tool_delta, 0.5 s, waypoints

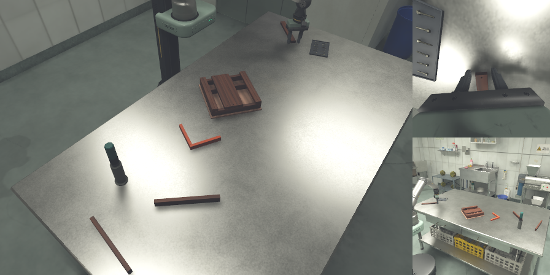R 494 920 1537, 0 100 0, -99 0 -12, 46. Base. Camera 933, 0 75 66, 100 0 0

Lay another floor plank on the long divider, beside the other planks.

R451482460500500500500
